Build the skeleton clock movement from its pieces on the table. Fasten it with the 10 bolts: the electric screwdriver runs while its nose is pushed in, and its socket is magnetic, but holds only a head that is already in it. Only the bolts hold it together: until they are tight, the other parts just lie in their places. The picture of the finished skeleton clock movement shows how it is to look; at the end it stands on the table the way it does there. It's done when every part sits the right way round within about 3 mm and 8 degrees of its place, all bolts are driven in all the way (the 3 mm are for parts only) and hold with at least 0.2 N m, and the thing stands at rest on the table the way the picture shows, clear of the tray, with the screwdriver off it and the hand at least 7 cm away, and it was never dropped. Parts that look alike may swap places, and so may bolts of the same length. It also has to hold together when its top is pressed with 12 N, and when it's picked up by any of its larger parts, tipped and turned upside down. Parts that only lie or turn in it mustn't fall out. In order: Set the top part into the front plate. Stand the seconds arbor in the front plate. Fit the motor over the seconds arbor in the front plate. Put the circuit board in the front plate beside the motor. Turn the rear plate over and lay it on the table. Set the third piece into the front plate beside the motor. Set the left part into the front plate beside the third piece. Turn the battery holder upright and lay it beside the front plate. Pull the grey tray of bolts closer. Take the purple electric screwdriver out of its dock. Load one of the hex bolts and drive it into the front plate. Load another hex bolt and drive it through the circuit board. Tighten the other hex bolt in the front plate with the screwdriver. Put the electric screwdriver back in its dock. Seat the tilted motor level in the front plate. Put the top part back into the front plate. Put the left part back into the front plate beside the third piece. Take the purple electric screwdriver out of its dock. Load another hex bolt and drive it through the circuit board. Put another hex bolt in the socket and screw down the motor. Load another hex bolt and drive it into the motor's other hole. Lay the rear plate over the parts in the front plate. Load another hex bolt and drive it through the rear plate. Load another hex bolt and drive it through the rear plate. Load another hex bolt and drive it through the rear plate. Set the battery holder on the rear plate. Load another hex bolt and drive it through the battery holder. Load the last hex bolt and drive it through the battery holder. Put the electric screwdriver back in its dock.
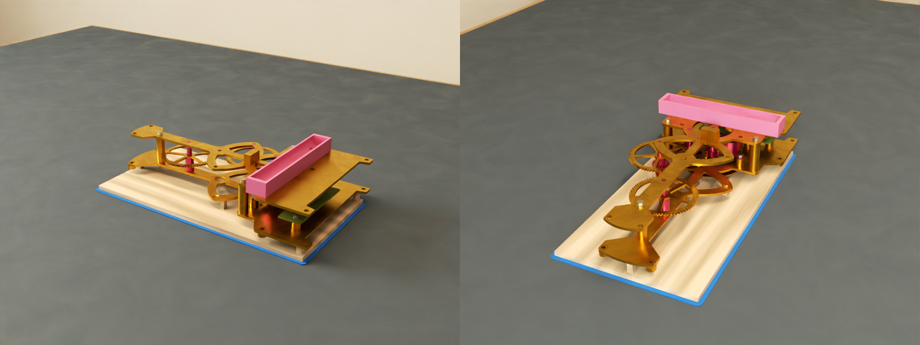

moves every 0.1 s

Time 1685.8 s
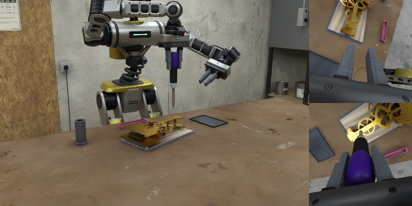C514 R518548556501600499412500453034e447492575 L554567600435555447427473562020e591550700

R481504464 L528465525519476487500
R481504463 L529465525517473486500
R483504465 L529465526515472486500
R485504470 L529466527513472487500
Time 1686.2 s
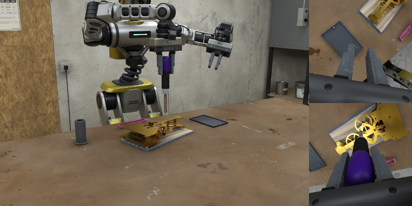C514 R511550542501600499412500453034e444496572 L565554609466577445406478527020e595532708

R487504475 L527467526512473488500
R489505479 L523471523511477489500
R491507483 L518476518509482491500
R495508489 L514483513507486494500
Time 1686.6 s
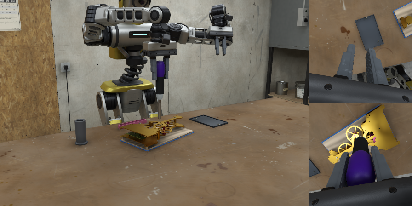C514 R505553531501600499412500453034e444499571 L577539621503589454401496486020e596526705

R498507494 L509490508505491496500
R500504498 L504496504503496498500
L500499501
hold
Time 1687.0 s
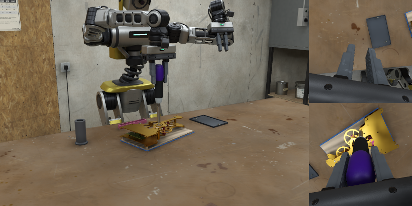C514 R504555529501600499412500453034e444501571 L579536623510590459403500477020e597526702

hold
L500500500
hold
hold
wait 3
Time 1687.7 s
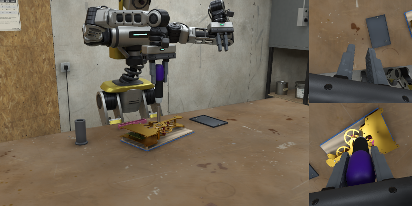C514 R504555529501600499412500453034e444501571 L579536623510591459403500477020e597526702

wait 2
R499501500
R500505500
R500507500
R500506500
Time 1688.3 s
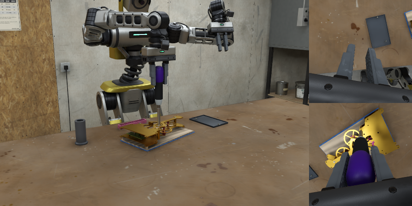C514 R504557529501600499412500453034e444501571 L579536623510591459403500477020e597526702

R500504500
R500503500
R500502501
R500502501
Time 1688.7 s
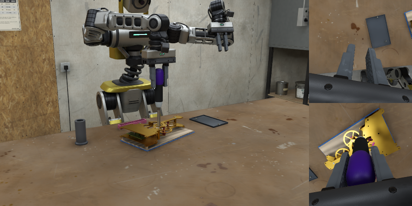C514 R504559529501600499412500453034e444502570 L579536623510591459403500477020e597526702

R500502500
R499502500
R500503501
hold
